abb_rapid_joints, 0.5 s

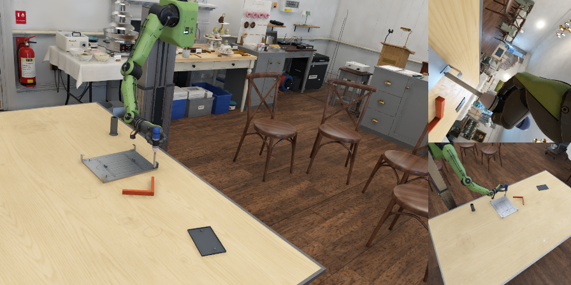R joints -2 33 47 41 -53, 485 -509 908, 78 -61 -10, 62 79 2, 23, tips 16 29 124, 24 67 125, 7 67 124, -11 43 56. Torso joints 871. Base. Camera 1656 -1620 1657, -55 73 -40, 75 65 15
MoveAbsJ [-2.2,33.0,46.8,41.3,-52.5], vmax, fine, tool0;
g_MoveTo 23.3;
Set_thumb [15.9,28.7,123.6];
Set_index [23.6,67.0,125.1];
Set_middle [6.8,66.9,124.4];
Set_ring [-10.6,43.5,55.8];
Set_torso [871.0];
Set_base [0.0,0.0,0.0];

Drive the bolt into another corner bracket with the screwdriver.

MoveAbsJ [-2.0,33.1,46.2,41.7,-52.4], vmax, fine, tool0;
g_MoveTo 8.3;
Set_thumb [16.2,53.7,114.6];
Set_index [22.0,52.6,120.5];
Set_middle [6.0,55.1,120.4];
Set_ring [-10.8,42.7,55.8];
Set_base [0.1,0.0,0.0];
